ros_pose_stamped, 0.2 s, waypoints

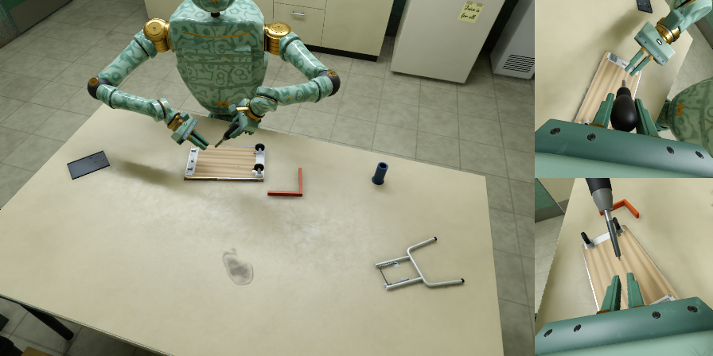R 470 -32 860, 20 73 -65, 97 -26 0, 12. L 504 91 974, -16 -58 -80, -95 -14 29, 34. Base. Camera 1477 246 1854, -65 -2 -76, -4 100 1
right_pose: {position: {x: 0.4703, y: -0.0324, z: 0.8601}, orientation: {x: -0.722, y: -0.551, z: -0.331, w: 0.256}}
right_gripper: {position: 0.0120}
left_pose: {position: {x: 0.5039, y: 0.0911, z: 0.9739}, orientation: {x: 0.744, y: -0.587, z: 0.124, w: 0.294}}
left_gripper: {position: 0.0340}
base: {forward: 0.0000, left: 0.0000, turn_left: 0.000}

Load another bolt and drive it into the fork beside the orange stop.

right_pose: {position: {x: 0.4690, y: -0.1049, z: 0.8603}, orientation: {x: -0.749, y: -0.556, z: -0.281, w: 0.225}}
left_pose: {position: {x: 0.5122, y: 0.1150, z: 0.9829}, orientation: {x: 0.719, y: -0.655, z: 0.103, w: 0.210}}
left_gripper: {position: 0.0242}
base: {forward: 0.0001, left: -0.0007, turn_left: 0.001}
